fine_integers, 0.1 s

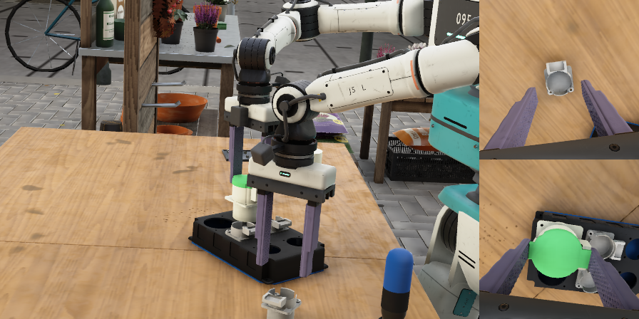R 481 -167 879, -1 2 -100, -38 93 3, 82. L 530 194 865, 1 0 -100, 71 -70 0, 64. Base. Camera 943 1292 1363, -28 -92 -27, -96 27 6
48065,-16675,87925,6010,-30753,-399,8184,52999,19354,86486,28941,12159,74,6434,0,0,0

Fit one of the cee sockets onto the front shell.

47983,-16579,87525,6021,-30771,-16,7180,52987,19330,86513,28941,12159,76,6434,-22,3,-1
